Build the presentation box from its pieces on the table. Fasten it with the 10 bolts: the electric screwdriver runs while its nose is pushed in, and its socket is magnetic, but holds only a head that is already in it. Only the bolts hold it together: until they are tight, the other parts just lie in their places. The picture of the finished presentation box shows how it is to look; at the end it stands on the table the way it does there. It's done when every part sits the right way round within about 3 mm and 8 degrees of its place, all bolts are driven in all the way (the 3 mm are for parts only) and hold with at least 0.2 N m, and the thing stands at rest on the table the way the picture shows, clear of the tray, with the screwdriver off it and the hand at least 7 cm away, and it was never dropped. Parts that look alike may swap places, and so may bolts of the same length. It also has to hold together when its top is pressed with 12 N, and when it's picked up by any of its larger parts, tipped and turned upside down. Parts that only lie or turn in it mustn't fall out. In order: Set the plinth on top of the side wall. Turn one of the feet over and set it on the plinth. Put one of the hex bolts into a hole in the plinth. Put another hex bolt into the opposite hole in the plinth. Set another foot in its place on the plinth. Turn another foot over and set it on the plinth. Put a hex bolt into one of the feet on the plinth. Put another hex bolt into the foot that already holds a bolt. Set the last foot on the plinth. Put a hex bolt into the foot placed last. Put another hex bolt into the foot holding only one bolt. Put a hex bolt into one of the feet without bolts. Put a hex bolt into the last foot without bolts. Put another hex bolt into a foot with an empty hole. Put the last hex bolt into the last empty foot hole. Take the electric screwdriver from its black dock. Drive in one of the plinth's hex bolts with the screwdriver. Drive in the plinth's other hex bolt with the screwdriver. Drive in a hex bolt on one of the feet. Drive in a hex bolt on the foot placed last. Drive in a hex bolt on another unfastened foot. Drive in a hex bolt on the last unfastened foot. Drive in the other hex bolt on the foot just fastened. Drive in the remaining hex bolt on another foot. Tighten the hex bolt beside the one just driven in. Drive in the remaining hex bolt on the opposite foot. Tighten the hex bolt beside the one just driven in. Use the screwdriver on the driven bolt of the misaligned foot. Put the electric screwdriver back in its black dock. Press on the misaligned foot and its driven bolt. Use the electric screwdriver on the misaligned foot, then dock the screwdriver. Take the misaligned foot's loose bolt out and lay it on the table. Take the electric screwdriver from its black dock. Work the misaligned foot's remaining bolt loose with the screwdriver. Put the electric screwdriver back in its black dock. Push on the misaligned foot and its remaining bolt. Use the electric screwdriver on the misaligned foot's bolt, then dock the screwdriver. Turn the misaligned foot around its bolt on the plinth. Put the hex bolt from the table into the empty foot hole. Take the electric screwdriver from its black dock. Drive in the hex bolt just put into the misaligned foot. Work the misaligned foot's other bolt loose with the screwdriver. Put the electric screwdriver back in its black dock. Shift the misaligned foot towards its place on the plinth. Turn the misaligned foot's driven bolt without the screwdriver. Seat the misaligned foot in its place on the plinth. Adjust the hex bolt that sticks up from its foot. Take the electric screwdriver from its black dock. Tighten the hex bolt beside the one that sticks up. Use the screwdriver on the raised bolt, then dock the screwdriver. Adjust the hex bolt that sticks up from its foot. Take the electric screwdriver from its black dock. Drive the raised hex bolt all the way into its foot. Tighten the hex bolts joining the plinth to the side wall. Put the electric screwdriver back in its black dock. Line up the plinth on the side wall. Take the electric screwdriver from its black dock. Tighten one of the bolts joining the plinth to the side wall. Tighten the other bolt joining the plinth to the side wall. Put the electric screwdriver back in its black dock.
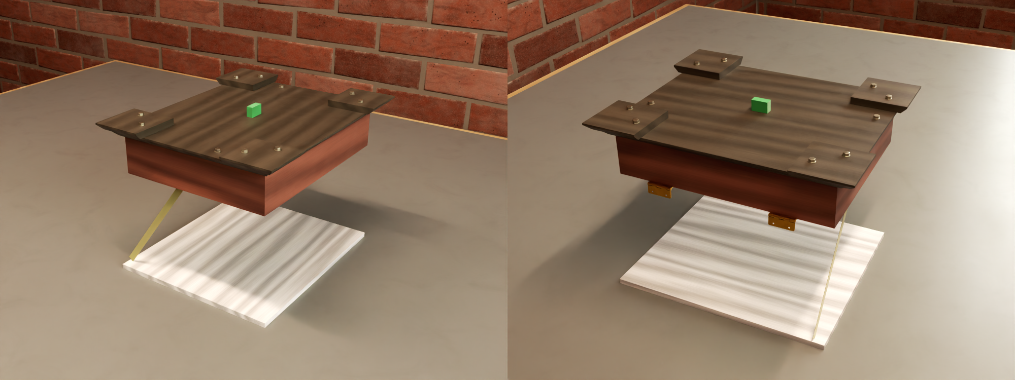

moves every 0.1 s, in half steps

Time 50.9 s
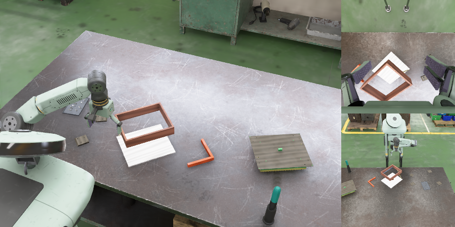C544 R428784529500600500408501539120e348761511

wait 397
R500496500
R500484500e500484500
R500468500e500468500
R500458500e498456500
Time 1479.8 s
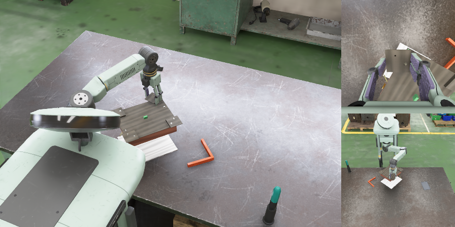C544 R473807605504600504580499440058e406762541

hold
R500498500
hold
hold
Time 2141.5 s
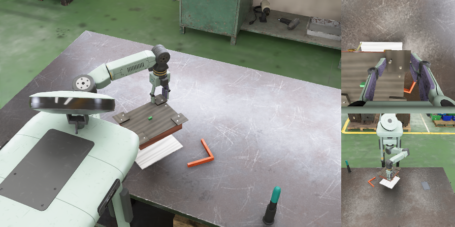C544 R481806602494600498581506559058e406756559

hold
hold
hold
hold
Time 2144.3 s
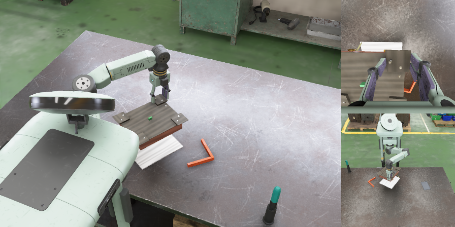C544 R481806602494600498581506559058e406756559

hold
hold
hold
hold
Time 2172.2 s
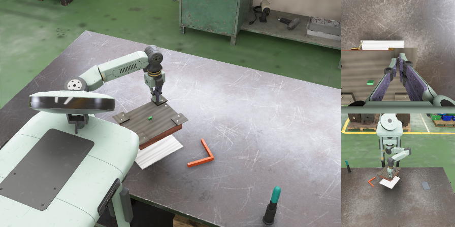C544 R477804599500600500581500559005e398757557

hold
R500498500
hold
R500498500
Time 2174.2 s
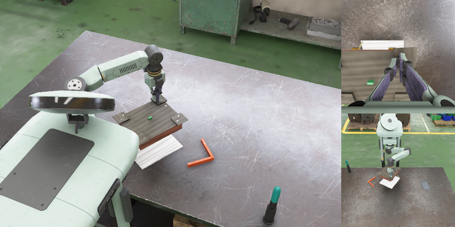C544 R477803599500600500581500559005e398757557

hold
hold
hold
hold
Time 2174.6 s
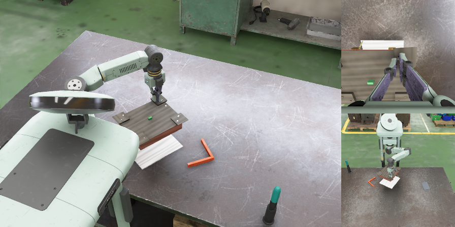C544 R477803599500600500581500559005e398757557

hold
hold
hold
hold
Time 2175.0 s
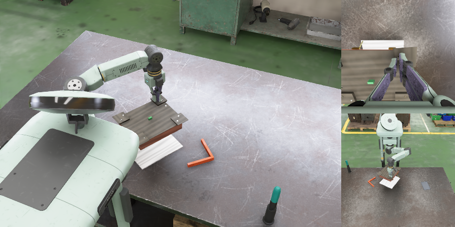C544 R477803599500600499581500559005e398756557

R500498502
hold
hold
R500498500
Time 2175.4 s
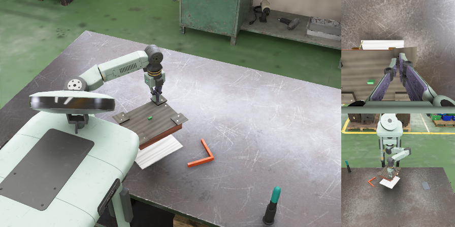C544 R477803599500600499581500559005e398756557

hold
hold
hold
hold
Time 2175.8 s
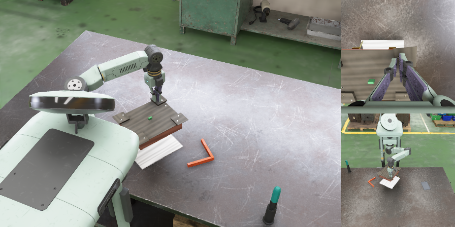C544 R477803599500600499581500559002e398756557

hold
hold
hold
hold
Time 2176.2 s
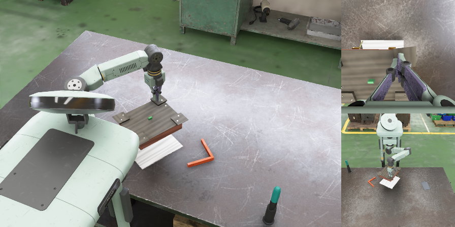C544 R477803599500600500581500559000e398756557

hold
hold
hold
hold
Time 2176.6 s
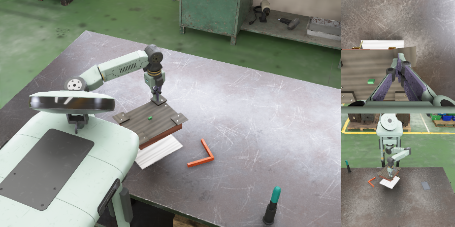C544 R477803599500600500581500559000e398756557

hold
hold
hold
hold
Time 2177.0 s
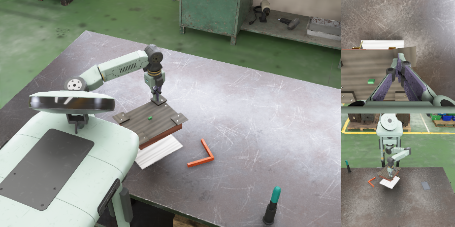C544 R477803599500600500581500559000e398756557

hold
hold
hold
hold
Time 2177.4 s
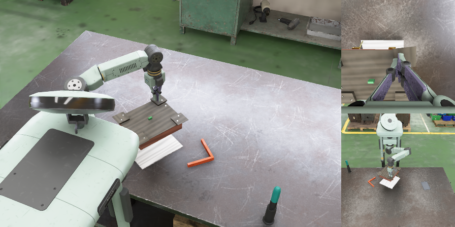C544 R477803599500600500581500559000e398756557

hold
hold
hold
hold
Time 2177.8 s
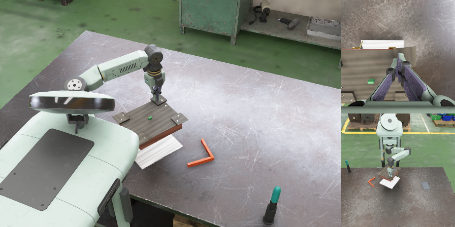C544 R477803599500600500581500559000e398756557

hold
hold
hold
hold
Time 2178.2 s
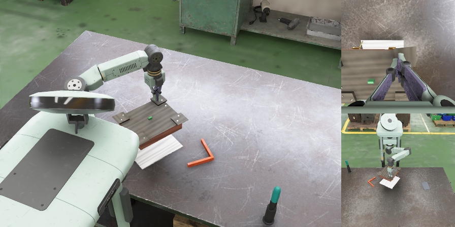C544 R477803599500600500581500559000e398756557

hold
hold
hold
hold
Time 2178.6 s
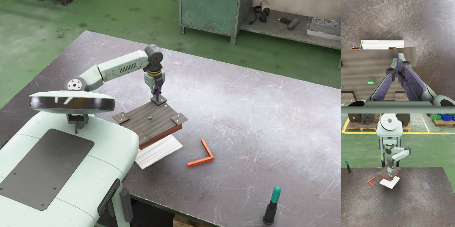C544 R477803599500600500581500559000e398756557

hold
hold
hold
hold
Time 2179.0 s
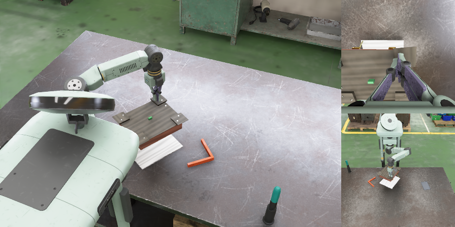C544 R477803599500600500581500559000e398756557

hold
hold
hold
hold
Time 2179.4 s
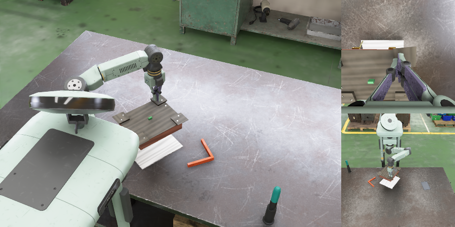C544 R477803599500600500581500559000e398756557

hold
hold
hold
hold
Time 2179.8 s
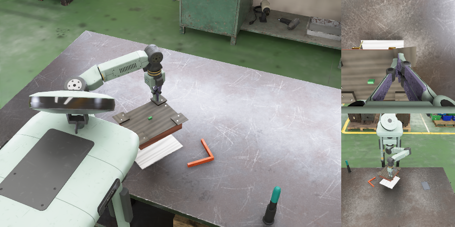C544 R477803599500600500581500559000e398756557

hold
R500500500500500500514
hold
hold
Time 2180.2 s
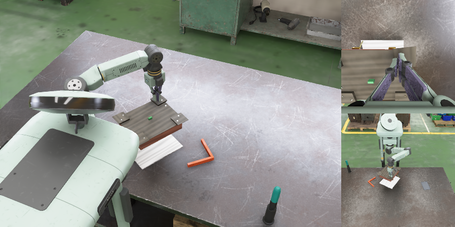C544 R477803599500600500581500559005e398756557

R500502500
hold
hold
hold
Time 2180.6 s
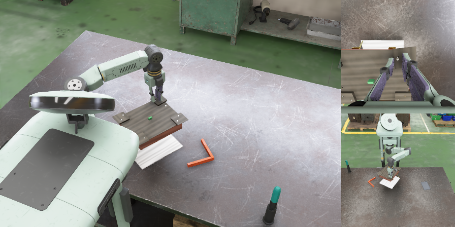C544 R477803599500600500581500559020e398756557

R500498500
R500494500
R500490500
R500490500
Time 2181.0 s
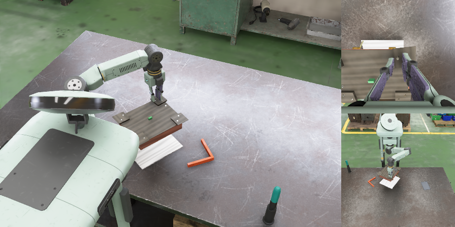C544 R477802599500600500581500559020e398756556

R500490500
R500492502
hold
R500498500
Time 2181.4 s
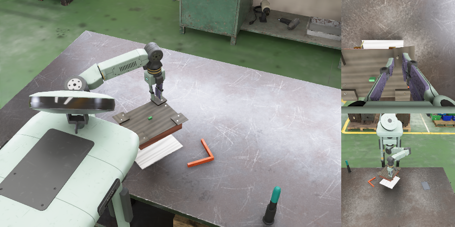C544 R477800599500600500581500559020e398755556

hold
hold
hold
hold
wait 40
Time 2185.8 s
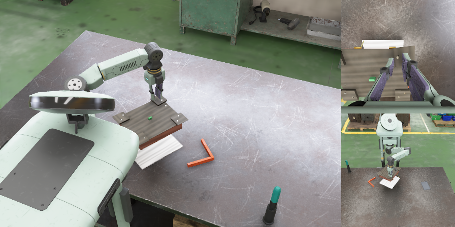C544 R477800599500600500581500559020e398755556

R500500500500500500540
R500500502500498502540
R503500504500498502540
R507500507500496502540
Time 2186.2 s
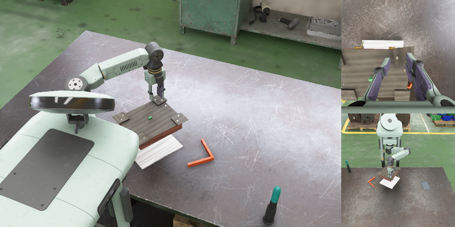C544 R477800599499600500580501560043e399755556

R510498509501494504537
R512496510499492506500
R512496510499490506500
R512498508501492504500
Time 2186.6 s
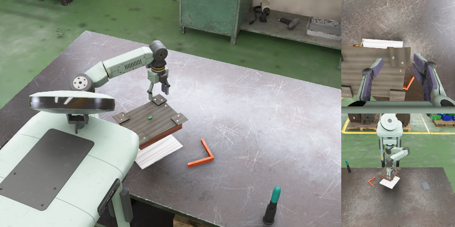C544 R480800601496600499576504564076e404754558

R507500507501494504500
hold
hold
hold
hold
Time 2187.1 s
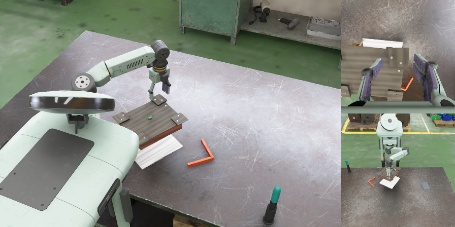C544 R480800602494600499575505566076e406753558

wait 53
R500502500
R500504500
R500512500
R498518500502498498500
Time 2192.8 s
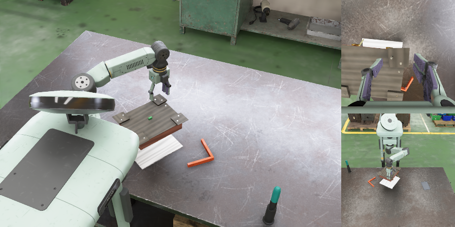C544 R480801602494600499575505566076e406753558

R498520502
R498518502
R502516500
R502514500
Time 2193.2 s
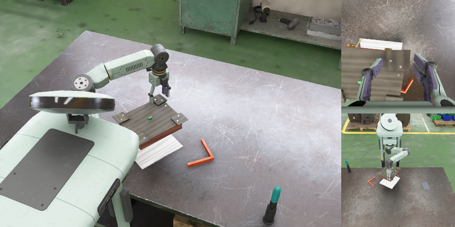C544 R480805602495600500575504566076e404755559

R500510500500498500500
R500506500
hold
R500502500500500500469
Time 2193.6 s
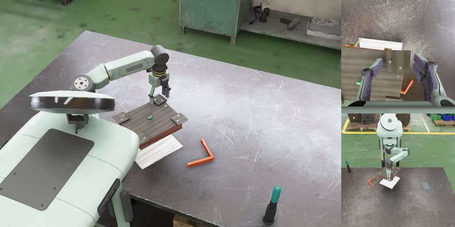C544 R480806602495600500574504567076e404756559

hold
R500500500
hold
hold
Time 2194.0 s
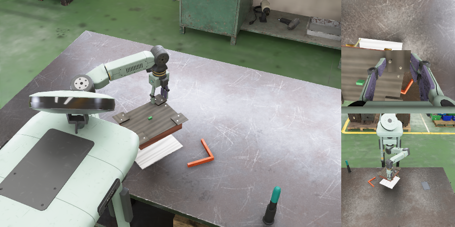C544 R480806602495600500574504567059e404756559

hold
hold
hold
hold
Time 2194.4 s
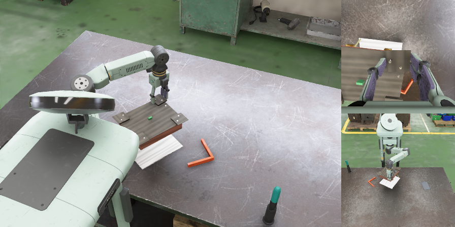C544 R480806602495600500574504567058e404756559

hold
hold
hold
hold
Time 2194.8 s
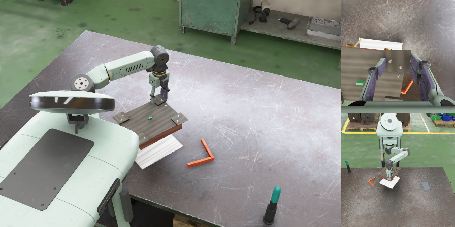C544 R480806602495600500574504567058e404756559

hold
hold
hold
hold
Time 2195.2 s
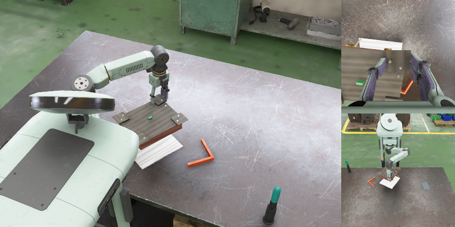C544 R480806602495600500574504567058e404756559

R500500500500502500500
R500500500500504500500
R500498502500506500500
R500498502500506500500
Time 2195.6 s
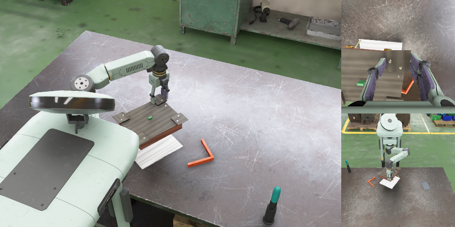C544 R480806602495600500576504565058e404756559

R500498502500506500500
R500498500502506498500
R500498500502506498500
R500498502500506500500
